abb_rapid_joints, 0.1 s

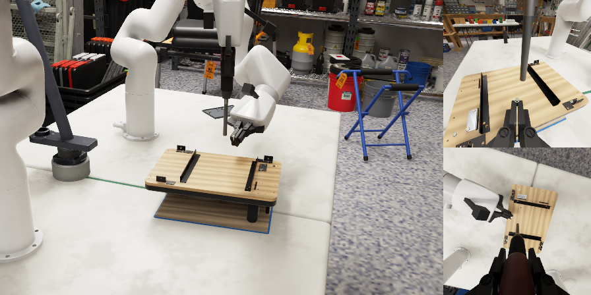R joints 3 4 44 93 -3 81 32, 422 23 355, 3 3 -100, 26 -97 -2, 34. L joints 122 -37 -110 131 43 50 -127, 448 79 154, -23 -89 -40, -97 24 1, 2. Camera 670 -1010 610, -22 89 -40, 96 26 5
T_ROB_R: MoveAbsJ [2.8,4.3,43.5,93.0,-3.1,81.1,31.5], vmax, fine, tool0;
T_ROB_R: g_MoveTo 34.0;
T_ROB_L: MoveAbsJ [122.3,-37.1,-110.0,131.2,43.0,50.2,-126.7], vmax, fine, tool0;
T_ROB_L: g_MoveTo 1.9;

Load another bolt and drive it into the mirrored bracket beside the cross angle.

T_ROB_R: MoveAbsJ [2.9,4.6,43.6,92.6,-3.5,81.2,31.7], vmax, fine, tool0;
T_ROB_R: g_MoveTo 0.0;
T_ROB_L: MoveAbsJ [124.5,-39.6,-109.7,132.3,44.8,47.7,-128.5], vmax, fine, tool0;
T_ROB_L: g_MoveTo 0.0;
